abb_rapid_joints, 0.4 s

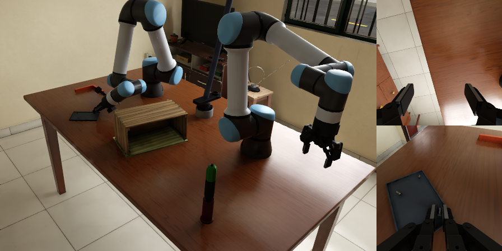R joints 15 26 137 169 140 -99, 480 -361 793, 27 -72 -64, -94 -35 0, 11. L joints -78 -10 112 102 90 -90, 275 794 1021, -1 -1 -100, -21 -98 1, 84. Camera 1223 1163 1638, -60 -63 -49, -74 67 4
T_ROB_R: MoveAbsJ [14.7,25.5,136.7,169.5,139.6,-99.2], vmax, fine, tool0;
T_ROB_R: g_MoveTo 10.8;
T_ROB_L: MoveAbsJ [-78.0,-9.8,111.7,101.8,90.2,-90.1], vmax, fine, tool0;
T_ROB_L: g_MoveTo 83.6;

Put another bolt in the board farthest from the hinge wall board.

T_ROB_R: MoveAbsJ [14.7,26.7,136.9,171.3,139.6,-99.8], vmax, fine, tool0;
T_ROB_L: MoveAbsJ [-77.9,-9.9,111.8,102.1,90.4,-89.9], vmax, fine, tool0;
